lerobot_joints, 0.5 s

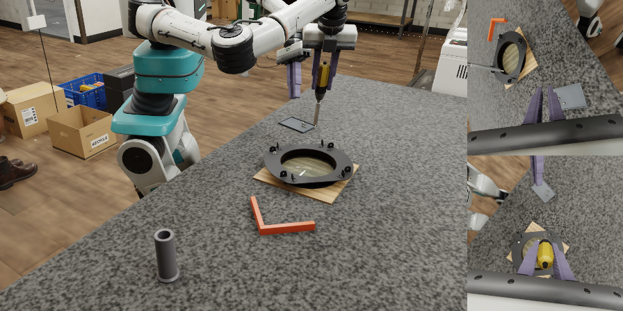R joints 82 42 -66 89 -86 99 -43, 506 -185 1011, -1 25 -97, 100 0 -1, 29. L joints 83 44 -97 108 -87 49 -82, 447 46 888, 7 -54 -84, -61 64 -46, 13. Torso joints 367. Base. Camera 377 -1290 1400, -9 87 -49, 99 10 0
{"right_j1.pos": 82.4, "right_j2.pos": 41.9, "right_j3.pos": -65.9, "right_j4.pos": 88.6, "right_j5.pos": -85.7, "right_j6.pos": 98.7, "right_j7.pos": -43.0, "right_grip.pos": 23, "left_j1.pos": 83.2, "left_j2.pos": 44.0, "left_j3.pos": -97.3, "left_j4.pos": 107.9, "left_j5.pos": -86.6, "left_j6.pos": 49.0, "left_j7.pos": -81.7, "left_grip.pos": 10, "t1.pos": 367.2, "forward.pos": 0.0, "left.pos": 0.0, "turn_left.pos": 0.0}

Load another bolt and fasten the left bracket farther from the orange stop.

{"right_j1.pos": 85.8, "right_j2.pos": 37.5, "right_j3.pos": -72.4, "right_j4.pos": 70.9, "right_j5.pos": -95.2, "right_j6.pos": 101.3, "right_j7.pos": -57.2, "right_grip.pos": 15, "left_j1.pos": 84.4, "left_j2.pos": 37.4, "left_j3.pos": -100.8, "left_j4.pos": 104.3, "left_j5.pos": -95.0, "left_j6.pos": 52.8, "left_j7.pos": -102.1, "left_grip.pos": 31, "t1.pos": 371.0, "forward.pos": 0.0, "left.pos": -0.1, "turn_left.pos": 0.0}
